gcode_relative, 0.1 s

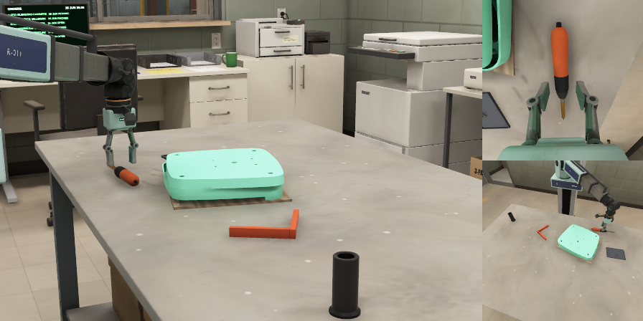R 498 494 55, 0 0 -100, -100 -7 0, 48. Base. Camera 43 -1250 473, 40 88 -23, 91 -42 -1

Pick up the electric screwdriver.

G91 G1 X0.0 Y0.0 Z-1.6
